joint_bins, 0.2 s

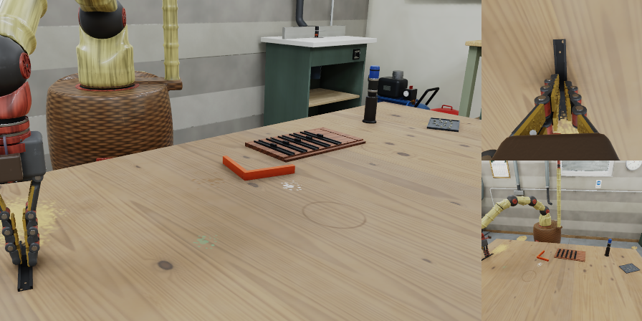R joints 6 51 21 53 0 55 -18, 795 -72 24, 0 1 -100, 21 -98 -1, 8. Torso joints 165. Base. Camera 1487 134 389, -93 17 -32, 18 98 2

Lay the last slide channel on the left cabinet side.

128 128 128 128 128 128 128 9 128 128 128 128
